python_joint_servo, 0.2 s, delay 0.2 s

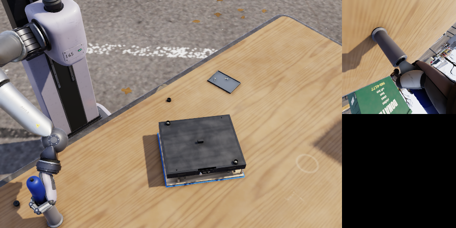R joints 132 39 21 86 -120 -59 8, 588 -433 890, -4 -95 -31, 89 11 -44, 0, tips 32 51 87, 17 31 67, 5 30 66, -8 26 62. Torso joints 624. Base. Camera 1142 -426 1788, -48 43 -77, 66 75 1
arm.servo_j([2.310, 0.683, 0.367, 1.495, -2.087, -1.025, 0.134])
arm.gripper.move(0.000)
arm.move_thumb(0.032, 0.051, 0.087)
arm.move_index(0.017, 0.031, 0.067)
arm.move_middle(0.005, 0.030, 0.066)
arm.move_ring(-0.008, 0.026, 0.062)
torso.move(0.624)
base.move(0.000, 0.000, 0.000)

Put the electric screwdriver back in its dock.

arm.servo_j([2.290, 0.695, 0.388, 1.489, -2.102, -1.030, 0.137])
arm.move_thumb(0.028, 0.062, 0.081)
arm.move_index(0.016, 0.037, 0.042)
arm.move_middle(0.005, 0.036, 0.041)
arm.move_ring(-0.007, 0.034, 0.038)
torso.move(0.625)
